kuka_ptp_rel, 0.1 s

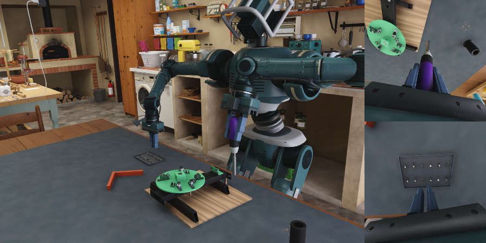R joints 84 84 -112 117 -104 66 27, 330 -389 67, 0 0 -100, 16 -99 0, 8. L joints 108 56 -98 126 -96 83 -110, 426 203 277, 34 0 -94, 0 100 0, 29. Torso joints 400. Base. Camera 1094 800 584, -60 -75 -28, -77 63 -5

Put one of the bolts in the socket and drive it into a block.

R: PTP_REL {A1 -1.26, A2 -0.74, A3 -0.42, A4 -0.45, A5 -1.03, A6 -1.36, A7 3.69}
R: GRIP(9.2)
L: PTP_REL {A1 0.08, A2 -0.01, A3 0.05, A4 -0.01, A5 0.10, A6 0.07, A7 -0.02}
L: GRIP(0.0)
